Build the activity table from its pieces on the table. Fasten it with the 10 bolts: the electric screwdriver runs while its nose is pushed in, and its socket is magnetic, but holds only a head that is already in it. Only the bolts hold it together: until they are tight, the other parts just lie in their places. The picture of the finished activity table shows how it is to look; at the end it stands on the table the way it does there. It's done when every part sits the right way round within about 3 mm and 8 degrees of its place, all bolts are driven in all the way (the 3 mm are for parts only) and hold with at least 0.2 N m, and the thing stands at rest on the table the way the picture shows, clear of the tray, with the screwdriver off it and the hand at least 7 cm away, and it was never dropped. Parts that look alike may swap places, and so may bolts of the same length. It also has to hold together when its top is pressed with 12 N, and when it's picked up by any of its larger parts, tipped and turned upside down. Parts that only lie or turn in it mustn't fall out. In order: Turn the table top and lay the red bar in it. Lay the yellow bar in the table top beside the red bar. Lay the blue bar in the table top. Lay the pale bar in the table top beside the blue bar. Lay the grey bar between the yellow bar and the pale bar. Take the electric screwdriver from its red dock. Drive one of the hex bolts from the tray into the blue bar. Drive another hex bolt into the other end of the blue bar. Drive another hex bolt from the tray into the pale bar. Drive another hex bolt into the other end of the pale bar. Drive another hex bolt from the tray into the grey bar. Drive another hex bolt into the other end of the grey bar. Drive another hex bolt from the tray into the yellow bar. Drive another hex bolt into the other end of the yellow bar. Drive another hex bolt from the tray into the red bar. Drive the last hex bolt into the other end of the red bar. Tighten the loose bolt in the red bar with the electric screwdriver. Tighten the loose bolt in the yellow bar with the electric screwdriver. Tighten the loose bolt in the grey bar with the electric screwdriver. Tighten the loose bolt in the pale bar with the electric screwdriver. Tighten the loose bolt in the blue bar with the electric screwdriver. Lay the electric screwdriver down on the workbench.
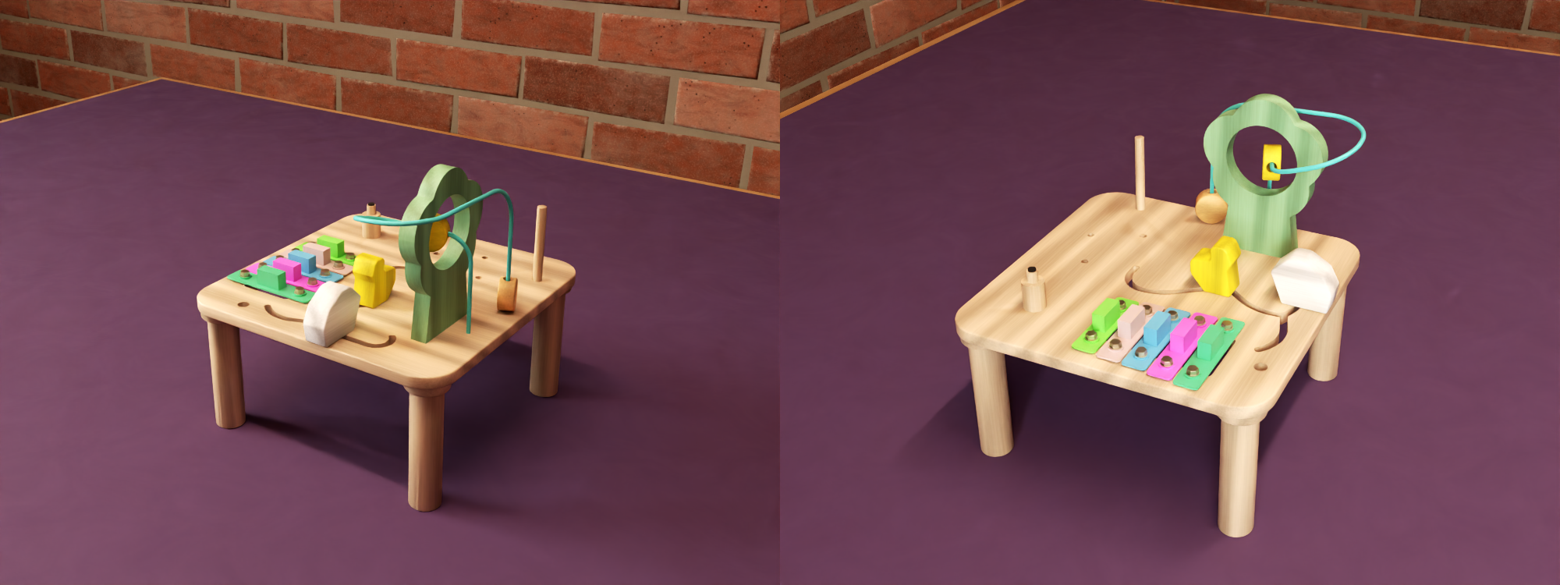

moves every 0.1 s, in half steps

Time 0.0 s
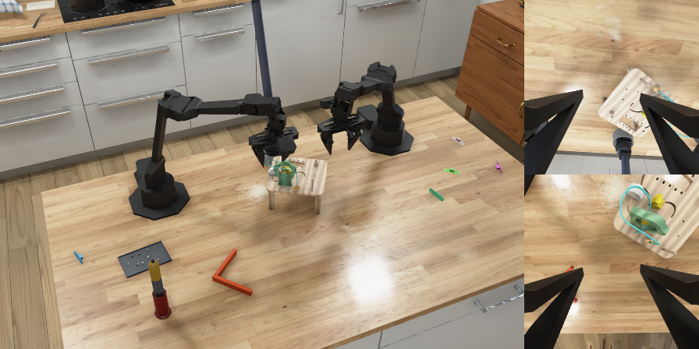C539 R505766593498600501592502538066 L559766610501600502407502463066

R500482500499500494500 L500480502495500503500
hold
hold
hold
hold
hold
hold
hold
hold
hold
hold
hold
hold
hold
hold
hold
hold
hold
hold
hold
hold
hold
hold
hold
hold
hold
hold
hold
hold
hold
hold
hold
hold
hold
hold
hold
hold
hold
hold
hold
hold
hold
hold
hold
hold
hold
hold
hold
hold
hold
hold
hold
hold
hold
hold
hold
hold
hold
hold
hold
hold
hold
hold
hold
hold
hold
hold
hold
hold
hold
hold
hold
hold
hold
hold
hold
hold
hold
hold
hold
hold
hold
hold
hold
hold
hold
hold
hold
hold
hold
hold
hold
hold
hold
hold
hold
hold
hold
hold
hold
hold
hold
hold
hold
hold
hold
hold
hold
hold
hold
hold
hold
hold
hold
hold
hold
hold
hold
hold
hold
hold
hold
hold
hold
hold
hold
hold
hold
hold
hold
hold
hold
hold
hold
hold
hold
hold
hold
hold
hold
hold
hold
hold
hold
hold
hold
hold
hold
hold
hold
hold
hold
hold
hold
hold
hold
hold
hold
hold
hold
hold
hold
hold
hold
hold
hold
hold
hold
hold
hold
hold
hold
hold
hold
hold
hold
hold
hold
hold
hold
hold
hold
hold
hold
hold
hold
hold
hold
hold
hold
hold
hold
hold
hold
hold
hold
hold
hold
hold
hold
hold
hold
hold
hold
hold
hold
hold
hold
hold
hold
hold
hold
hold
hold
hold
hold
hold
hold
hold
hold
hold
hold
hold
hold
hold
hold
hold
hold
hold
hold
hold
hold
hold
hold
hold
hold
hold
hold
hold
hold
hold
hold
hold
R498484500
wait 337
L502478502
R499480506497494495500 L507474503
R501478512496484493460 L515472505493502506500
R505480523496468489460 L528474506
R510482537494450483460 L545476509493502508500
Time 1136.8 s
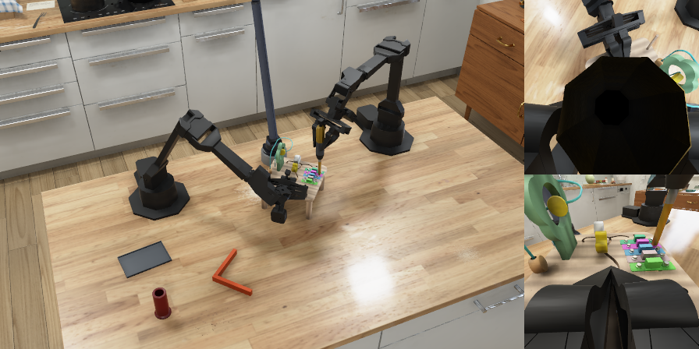C539 R523802617534539586593500463000 L543773622466589470436502577027

L492452481
L497442486
L500434490
L500440492
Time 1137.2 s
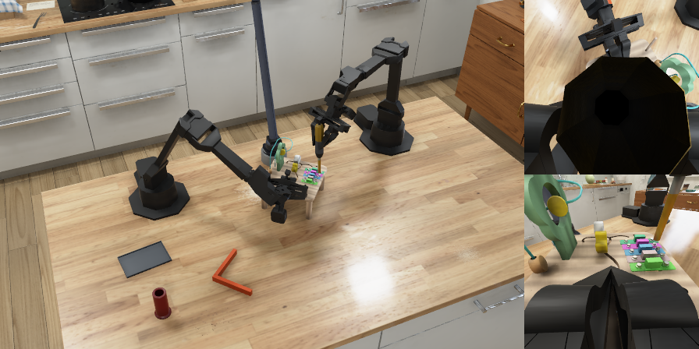C539 R523802617534539586593500463000 L542770621467590471437502577027

L498450490
L495456487
L490460482
L487466476
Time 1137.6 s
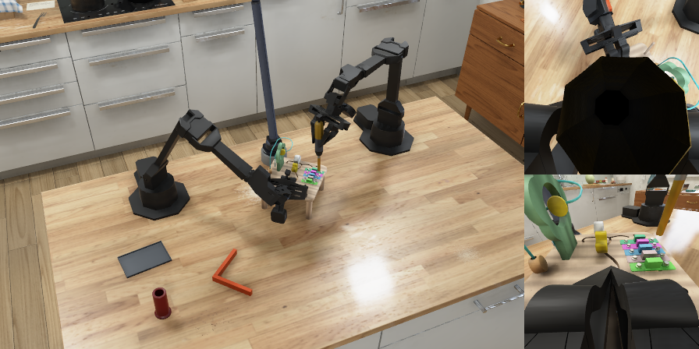C539 R523802617534539586593500463000 L542768620467590471437502577027

L483470477
L481472479
L481472486
L483474489
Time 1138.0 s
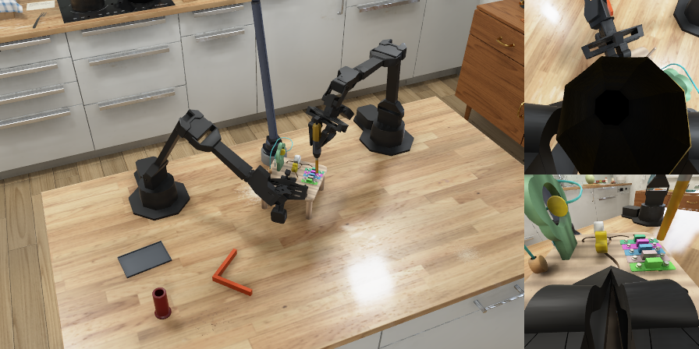C539 R523802617534539586593500463000 L540768618467590470436502577027

L489474494
L498474498
L504472499
hold
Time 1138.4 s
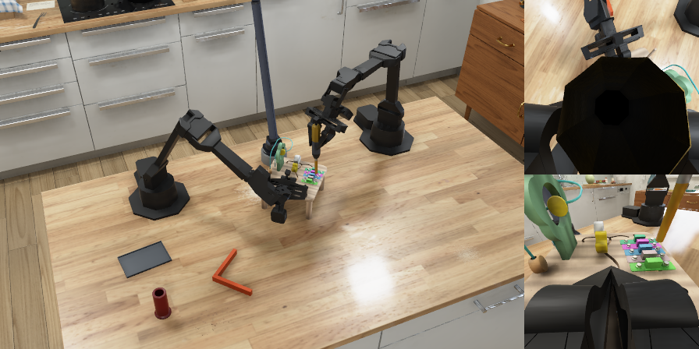C539 R523802617534539586593500463000 L539769618467590471436502577027

L506472501
hold
hold
hold
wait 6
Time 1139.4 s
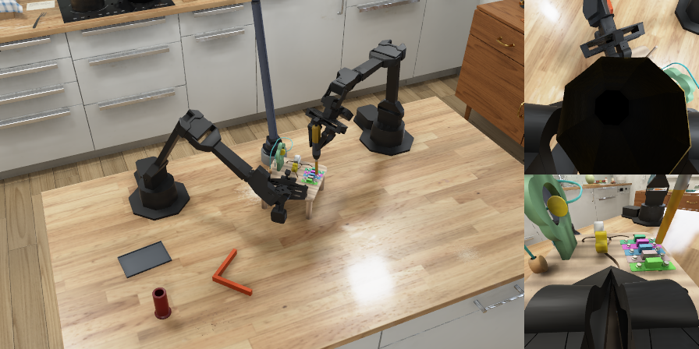C539 R523802617534539586593500463000 L540770618468590471436502577027

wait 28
L504464499
L506466499
L508468498
L510468500
L510468500
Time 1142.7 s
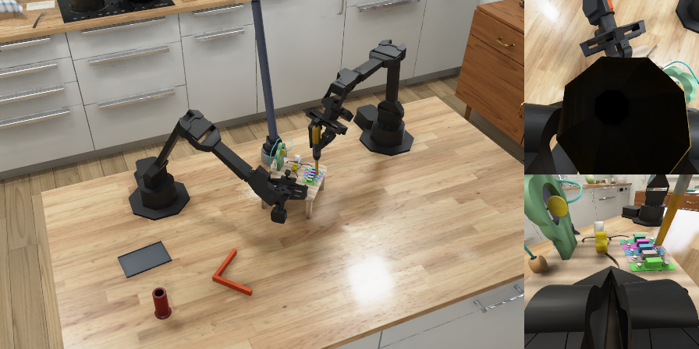C539 R523802617534539586593500463000 L540771618468590472436502577027

L508466498
L506466499
L506466499
L506468501
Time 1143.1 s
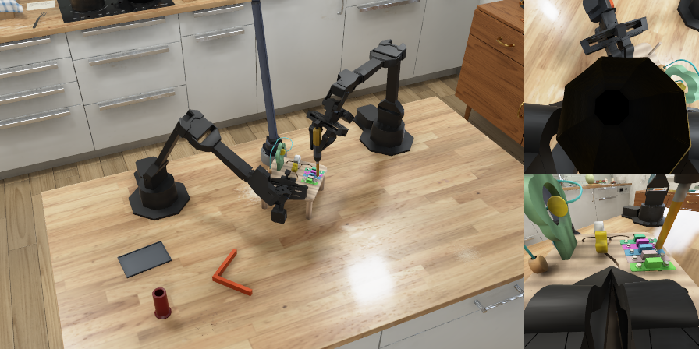C539 R523802617534539586593500463000 L541772618468590472436502577027

L507468503
L507472503
L507472503
L507472503
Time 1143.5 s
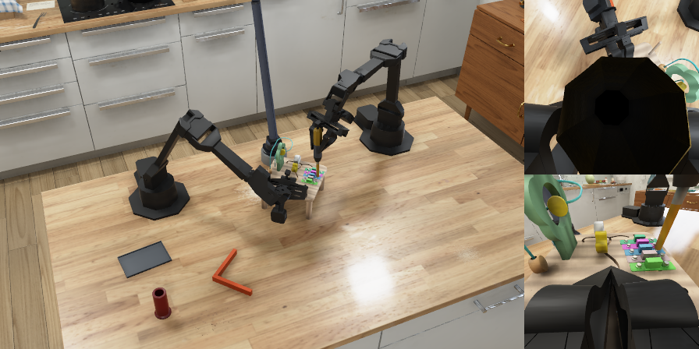C539 R523802617534539586593500463000 L541773618467590471436502577027

hold
hold
hold
hold
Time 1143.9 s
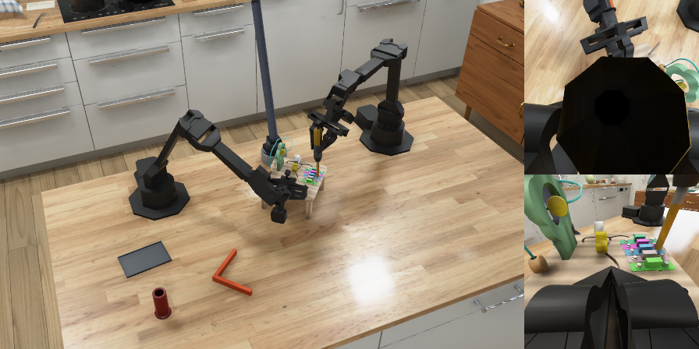C539 R523802617534539586593500463000 L541773618467589470436502577027

hold
hold
hold
hold
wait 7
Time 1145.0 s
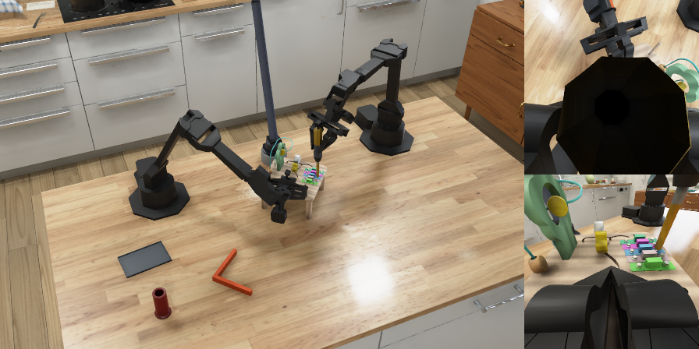C539 R523802617534539586593500463000 L541773618467589470436502577027

hold
hold
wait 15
L507478503
L509484504
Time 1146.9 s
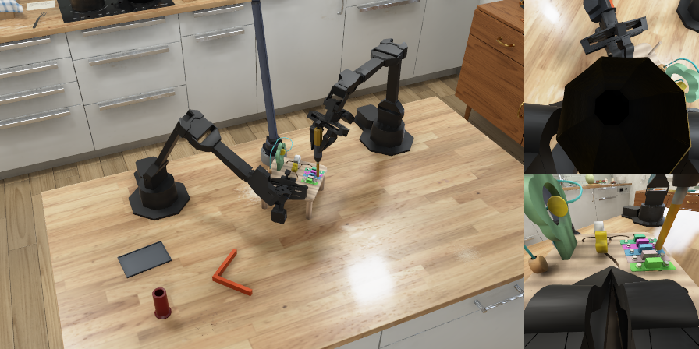C539 R523802617534539586593500463000 L541773618466589470436502577027

L509492506
L510500508
L510506508
L510508508
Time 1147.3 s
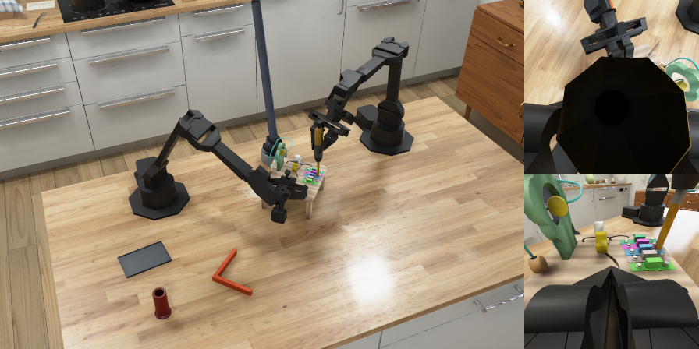C539 R523802617534539586593500463000 L542773619465588468436502577027

L510512508
L510514508
L509514506
hold
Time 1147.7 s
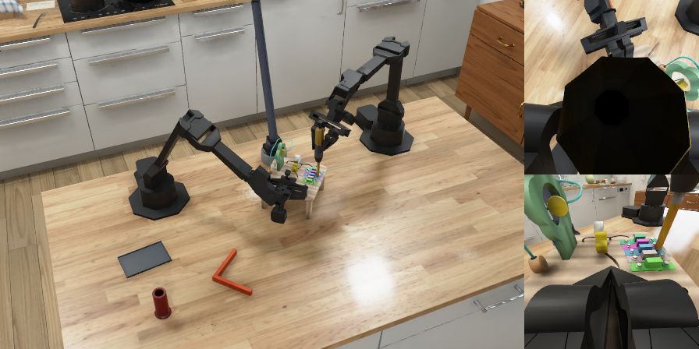C539 R523802617534539586593500463000 L542774619464587467436503577027

L509514504
L507514505
hold
hold
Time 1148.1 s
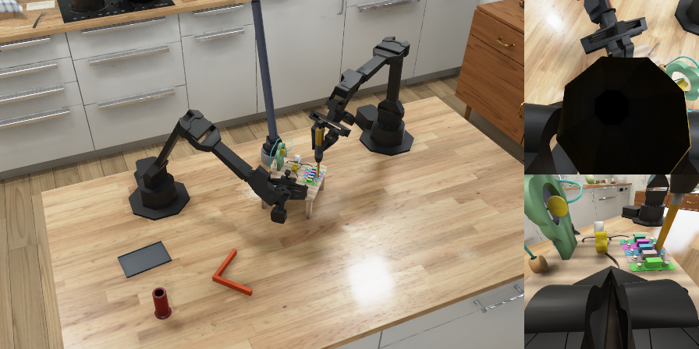C539 R523802617534539586593500463000 L542774619464587467436503577027

L507514503
hold
hold
L507516503
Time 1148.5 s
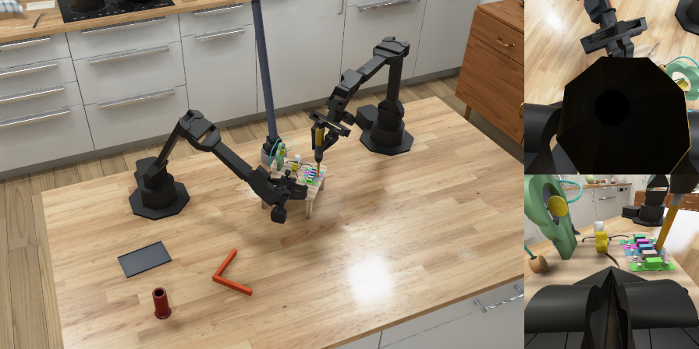C539 R523802617534539586593500463000 L542774619464587467436503577027

hold
hold
hold
L507514505
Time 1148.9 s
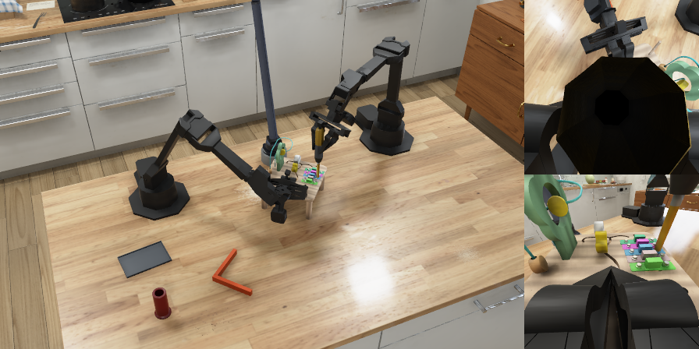C539 R523802617534539586593500463000 L542774619464587467436503577027

hold
L507516505
hold
hold
